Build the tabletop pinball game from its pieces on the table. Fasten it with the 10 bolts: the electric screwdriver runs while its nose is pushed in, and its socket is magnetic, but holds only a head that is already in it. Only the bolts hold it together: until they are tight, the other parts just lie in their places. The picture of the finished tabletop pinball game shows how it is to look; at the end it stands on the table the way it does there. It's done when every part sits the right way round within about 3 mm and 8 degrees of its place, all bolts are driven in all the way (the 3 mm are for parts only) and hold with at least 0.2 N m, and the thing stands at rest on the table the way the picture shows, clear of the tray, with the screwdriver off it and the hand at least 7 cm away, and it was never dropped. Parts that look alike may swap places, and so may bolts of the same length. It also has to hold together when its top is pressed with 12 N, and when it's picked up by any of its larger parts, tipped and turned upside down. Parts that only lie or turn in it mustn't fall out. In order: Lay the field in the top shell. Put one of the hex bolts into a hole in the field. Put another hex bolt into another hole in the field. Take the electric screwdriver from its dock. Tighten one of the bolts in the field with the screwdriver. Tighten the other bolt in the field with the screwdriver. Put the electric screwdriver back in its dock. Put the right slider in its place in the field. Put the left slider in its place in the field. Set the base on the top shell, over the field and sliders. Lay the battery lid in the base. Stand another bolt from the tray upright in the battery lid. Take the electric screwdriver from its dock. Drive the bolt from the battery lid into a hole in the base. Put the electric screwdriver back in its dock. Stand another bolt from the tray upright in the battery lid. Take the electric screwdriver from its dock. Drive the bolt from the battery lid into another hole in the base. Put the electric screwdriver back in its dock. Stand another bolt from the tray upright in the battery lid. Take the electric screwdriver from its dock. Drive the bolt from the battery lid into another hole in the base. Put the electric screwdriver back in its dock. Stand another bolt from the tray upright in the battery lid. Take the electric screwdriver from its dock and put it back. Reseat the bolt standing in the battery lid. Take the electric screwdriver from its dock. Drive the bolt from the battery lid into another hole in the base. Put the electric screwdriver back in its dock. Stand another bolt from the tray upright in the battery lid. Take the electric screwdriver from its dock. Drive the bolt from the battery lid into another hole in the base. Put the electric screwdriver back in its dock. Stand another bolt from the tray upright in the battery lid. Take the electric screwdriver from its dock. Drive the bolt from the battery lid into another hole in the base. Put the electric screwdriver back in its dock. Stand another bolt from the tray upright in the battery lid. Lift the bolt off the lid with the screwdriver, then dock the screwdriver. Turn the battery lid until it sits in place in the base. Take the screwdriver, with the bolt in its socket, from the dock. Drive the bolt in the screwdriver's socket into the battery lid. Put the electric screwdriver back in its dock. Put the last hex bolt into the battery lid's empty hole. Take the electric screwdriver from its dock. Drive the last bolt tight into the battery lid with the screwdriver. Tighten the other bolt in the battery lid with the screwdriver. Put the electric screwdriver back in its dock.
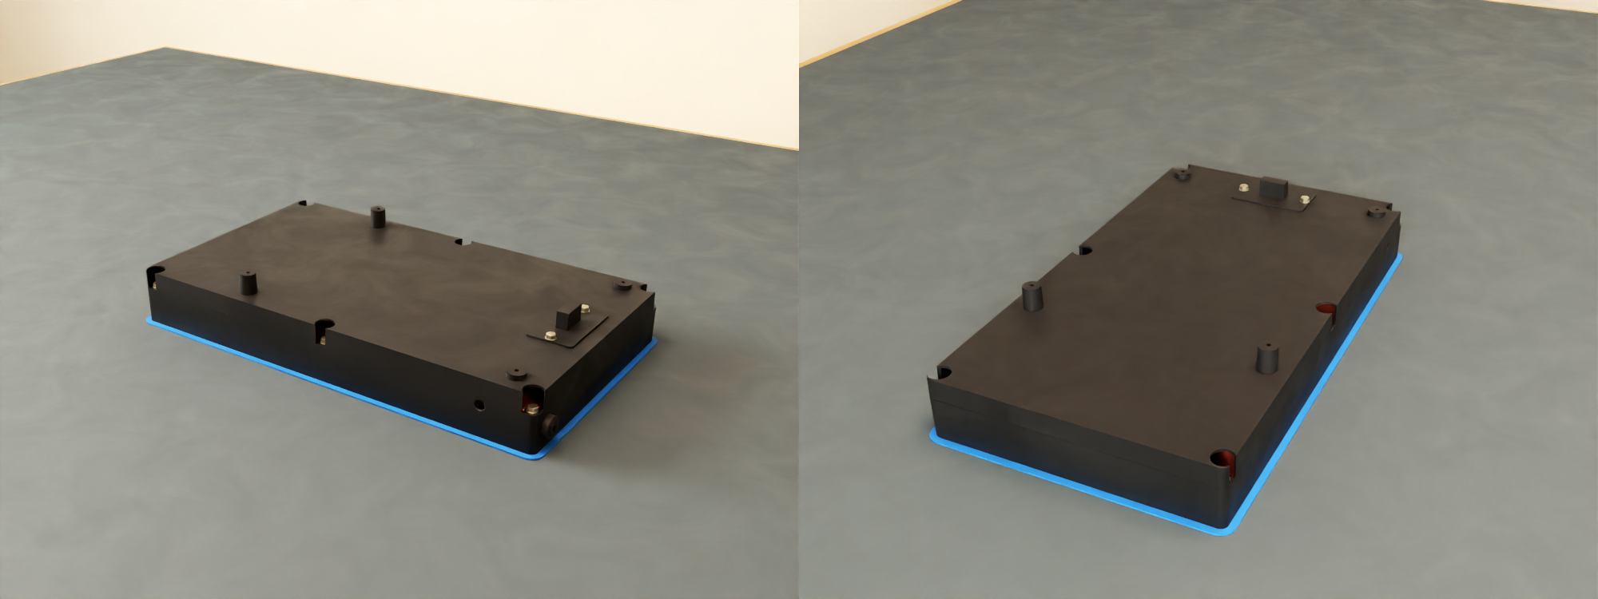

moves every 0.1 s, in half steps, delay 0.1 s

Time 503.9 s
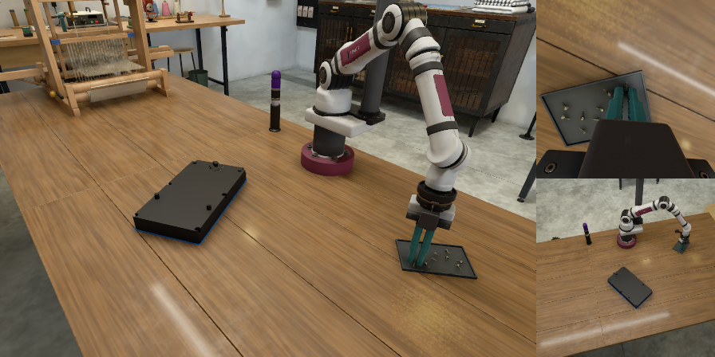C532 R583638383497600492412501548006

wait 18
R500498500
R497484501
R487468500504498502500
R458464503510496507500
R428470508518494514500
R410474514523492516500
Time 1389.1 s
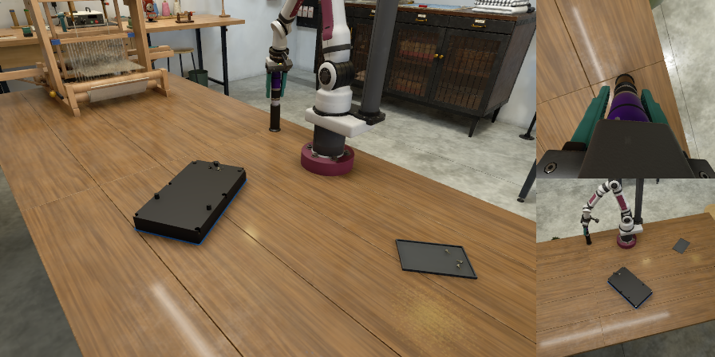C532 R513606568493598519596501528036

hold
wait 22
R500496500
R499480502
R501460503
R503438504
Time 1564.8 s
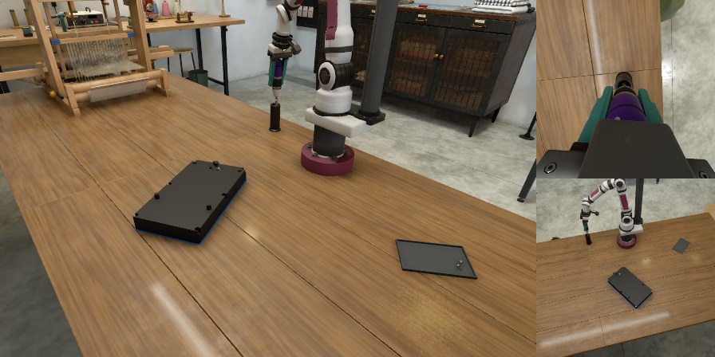C532 R514592568488598517587501550034

R497424501
R499432502
R492440494500494500500
R480450483500486500500
R460472464500468500500
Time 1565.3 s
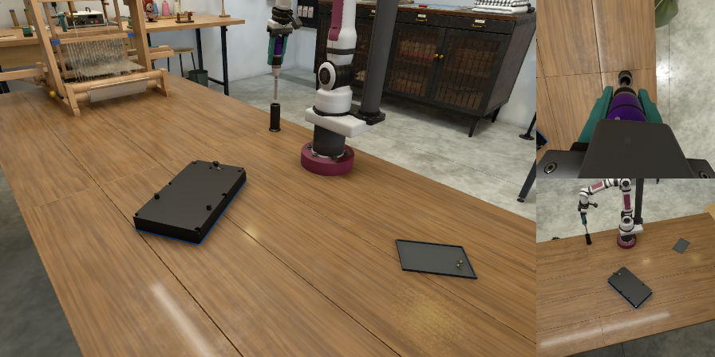C532 R512574566488598517585501553034

R441496445500448500500
R430508430500438500500
R429512423497434501500
R434512419496434503500
R440512415496436503500
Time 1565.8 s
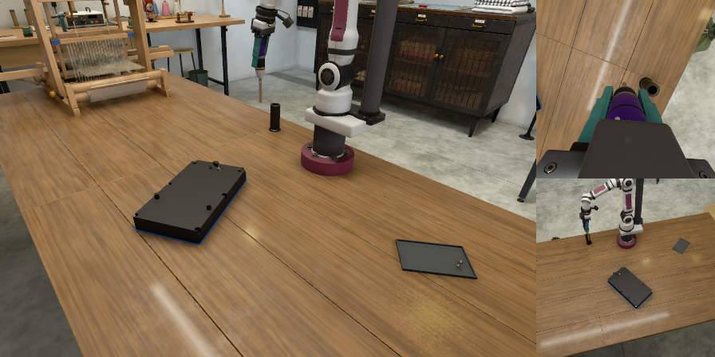C532 R495574550482598510549500587034

R444512413497438501500
R445510411497438501500
R448508408497438501500
R452508406496438503500
R455508403496438503500
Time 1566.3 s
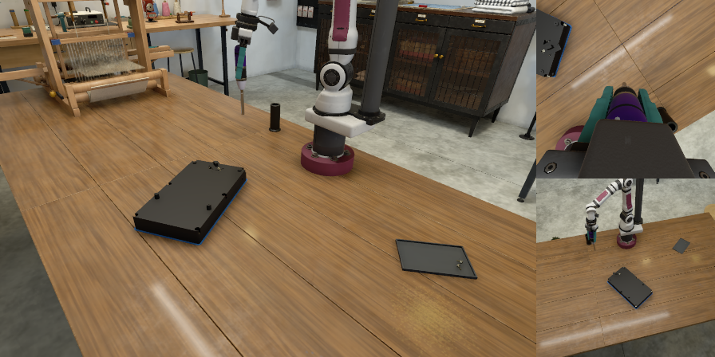C532 R480577526480598498493500600034

R463508400497438501500
R469510399497438501500
R472510400497438501500
R479510401497440501500
R484508400497440501500
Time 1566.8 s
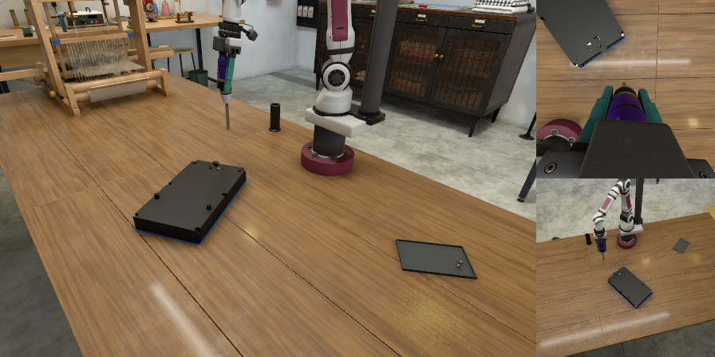C532 R470580500485598488439500579034

R488510397497438501500
R491514399497438501500
R496516403496440500500
R497514409496446500500
R500518435497462501500
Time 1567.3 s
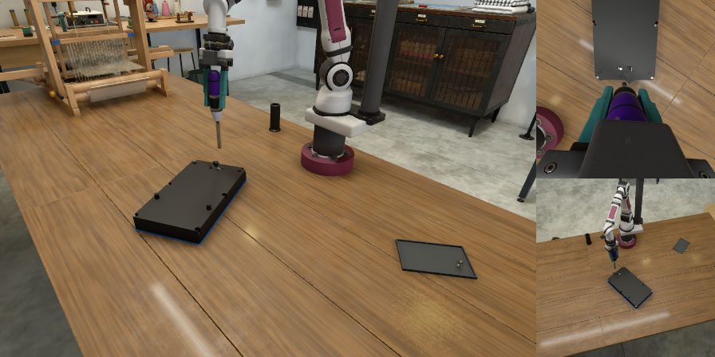C532 R467584472494598481406501535034

R503522468497478501500
R501514489
R500504496500498500500
R500500500
hold
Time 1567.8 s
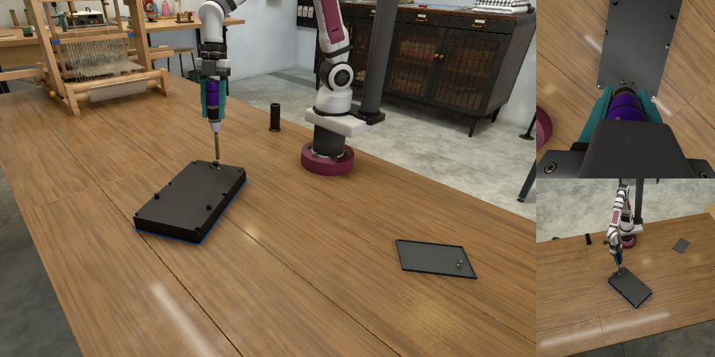C532 R468588465497598480402501521034

hold
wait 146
R502508501
R502522501
R502528501
R500524500
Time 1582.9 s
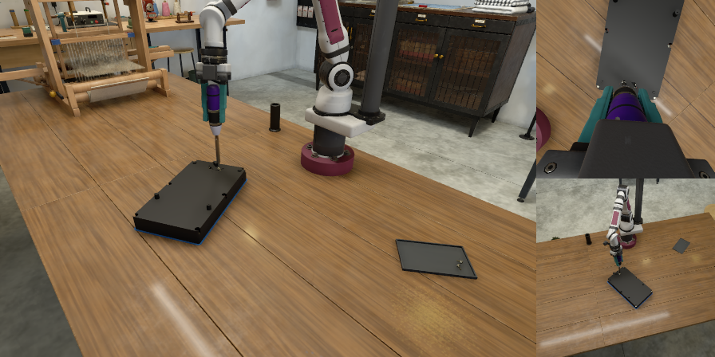C532 R468592466497598480402501521034

R499516502
R499508502
R500506500
R500506500
hold
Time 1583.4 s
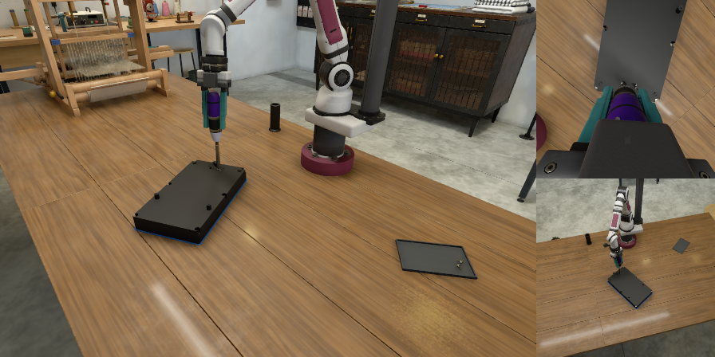C532 R468596466497598480402501521034

hold
hold
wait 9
R502502501500490500500
R503502499500470500500
R503502499500452500500
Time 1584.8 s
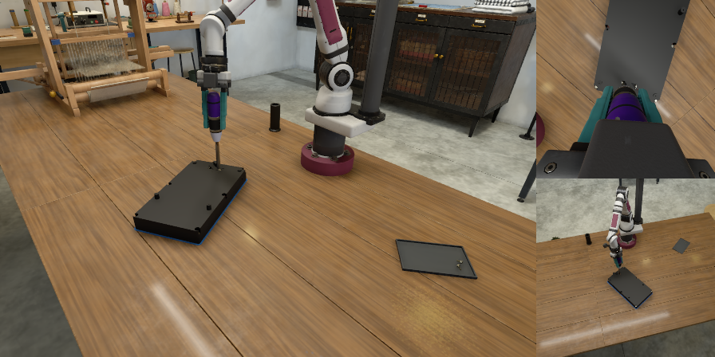C532 R468596466498598479401501515034

R504504500500446500500
R503502499500462500500
R500502500500504500500
R497502501499540502500
R496500500500554500500
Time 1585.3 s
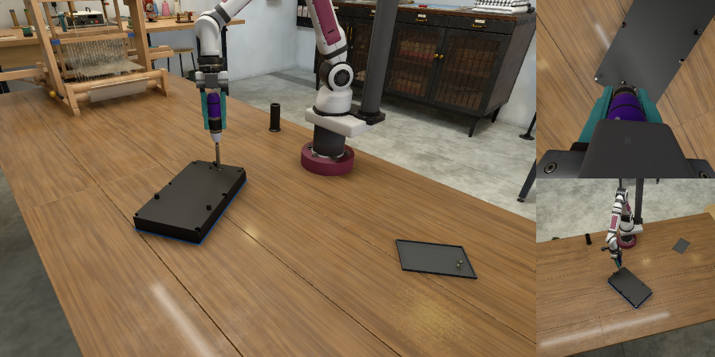C532 R468596465502598479400501494034

R496500500500554500500
R496500500500554500500
R496502500500554500500
R496502503500554500500
R497502501500538500500
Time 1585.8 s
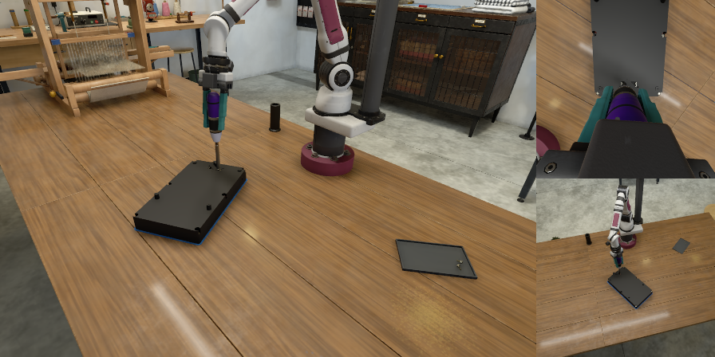C532 R467596466491598481410501544034

R501502498501496498500
R504502497501460498500
R505502498498446499500
R505502498500452500500
R503502499500474500500
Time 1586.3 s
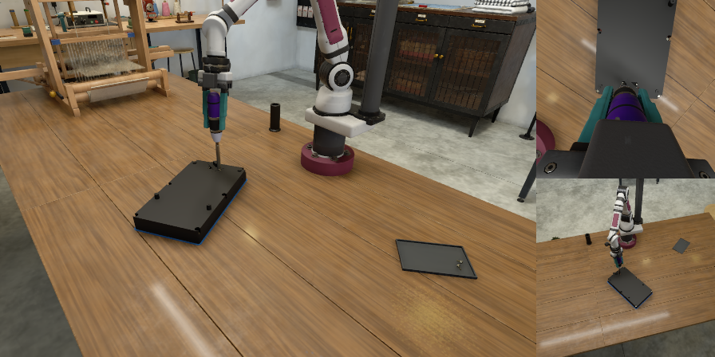C532 R468596466495598480404501528034

hold
hold
R500502500500498500500
hold
hold
